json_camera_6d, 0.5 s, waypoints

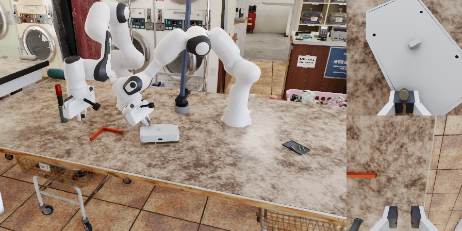R -439 6 1375, 0 90 44, -33 42 -85, 17. L -140 40 1589, 60 79 7, -42 40 -82, 4. Camera 808, 0 -90 -44
{"right": {"position": [-0.439, 0.006, 1.375], "rotation": [0.945, 0.142, -0.294, -0.327, 0.417, -0.848], "gripper": 0.017}, "left": {"position": [-0.140, 0.040, 1.589], "rotation": [0.676, -0.462, -0.575, -0.423, 0.396, -0.815], "gripper": 0.004}}

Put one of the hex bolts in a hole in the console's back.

{"right": {"position": [-0.439, 0.006, 1.375], "rotation": [0.945, 0.142, -0.294, -0.327, 0.417, -0.848], "gripper": 0.017}, "left": {"position": [-0.139, 0.038, 1.591], "rotation": [0.676, -0.462, -0.574, -0.422, 0.395, -0.816], "gripper": 0.000}}
